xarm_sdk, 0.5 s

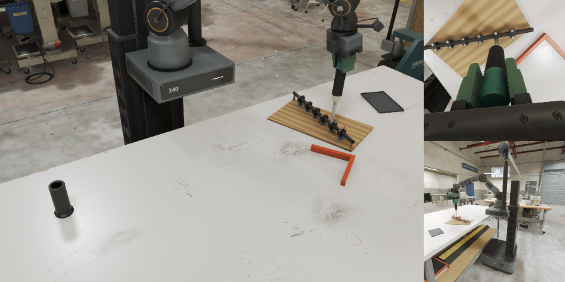R 517 349 248, 3 19 -98, 99 -16 0, 30. Base. Camera 1267 -544 732, -71 42 -57, 51 86 -1
arm.set_servo_cartesian([516.9, 349.1, 247.9, -179.9, -11.0, 81.0])
arm.set_gripper_position(275)
base.move(0.0, 0.0, 0.0)

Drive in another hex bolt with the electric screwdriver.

arm.set_servo_cartesian([514.1, 349.4, 242.6, -179.7, -10.9, 81.0])
arm.set_gripper_position(0)
